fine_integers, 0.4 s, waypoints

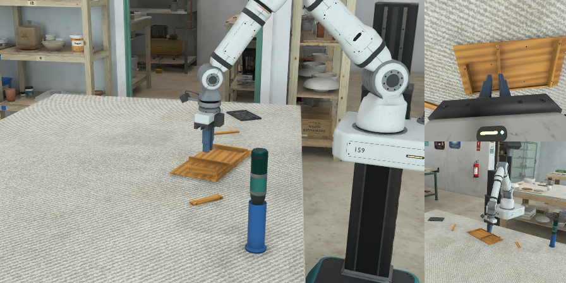R 285 -485 829, -6 -5 -100, -100 4 5, 14. Base. Camera 1741 105 1335, -89 -35 -30, -37 93 1
28489,-48455,82901,21255,-22117,-51,1381,0,0,0

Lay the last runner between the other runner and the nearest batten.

41888,-45219,83844,19075,-18207,3317,4022,10,0,0
